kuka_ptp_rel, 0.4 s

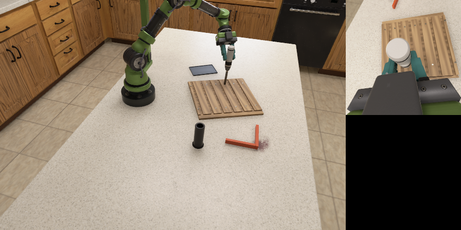R joints -50 37 -2 82 -73 100 92, 403 229 175, 34 -64 -69, -88 -47 0, 33. Camera 465 -930 772, -22 72 -66, 95 30 1

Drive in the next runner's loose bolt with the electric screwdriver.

GRIP(23.3)
